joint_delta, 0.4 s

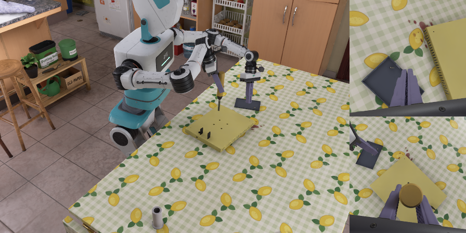R joints 103 11 -85 107 -98 89 -101, 432 50 253, 38 12 -92, 29 -96 0, 31. L joints 67 54 -73 81 94 -71 -7, 546 275 56, 13 -36 -92, -51 -82 25, 2. Torso joints 328. Base. Camera 769 -1335 1153, -32 73 -61, 92 39 -2

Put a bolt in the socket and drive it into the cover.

R499501500504498499502469 L452535513568599563821498 B500500500
